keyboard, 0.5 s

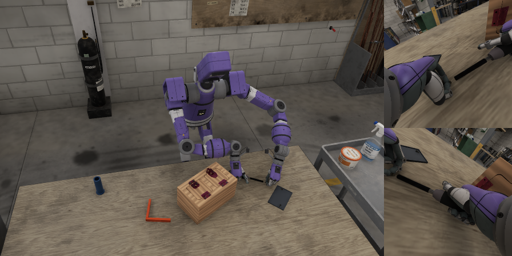R 323 1390 1160, 7 100 -1, 0 -1 -100, 0, tips 65 96 78, 21 30 73, 6 27 62, -11 24 57. L 501 1391 1147, -28 96 0, 7 2 100, 0, tips 18 -40 105, 19 -55 107, 7 -44 64, -10 -43 57. Base. Camera 1386, 2 64 77, 100 -3 0

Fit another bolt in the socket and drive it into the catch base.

R> f6 w1 ring -1 0 1 L> a1 f1
